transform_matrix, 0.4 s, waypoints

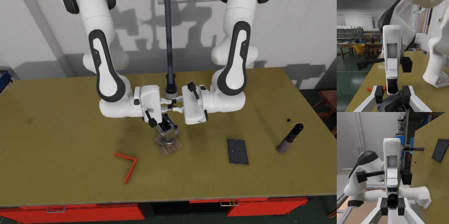R 432 -16 334, 0 100 -1, 0 -1 -100, 15. L 431 12 334, 0 -100 -1, -100 0 0, 31. Camera 969 -6 884, -67 -2 -74, 2 100 -4
right matrix: 1.000 -0.003 -0.005 0.432 0.005 -0.006 1.000 -0.016 -0.003 -1.000 -0.006 0.334; gripper: 0.015
left matrix: -0.002 -1.000 0.005 0.431 -0.008 -0.005 -1.000 0.012 1.000 -0.002 -0.008 0.334; gripper: 0.031

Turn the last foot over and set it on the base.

right matrix: 1.000 -0.002 -0.004 0.432 0.004 -0.005 1.000 -0.016 -0.002 -1.000 -0.005 0.334; gripper: 0.000
left matrix: -0.002 -1.000 0.005 0.430 -0.007 -0.005 -1.000 0.015 1.000 -0.002 -0.007 0.334; gripper: 0.027
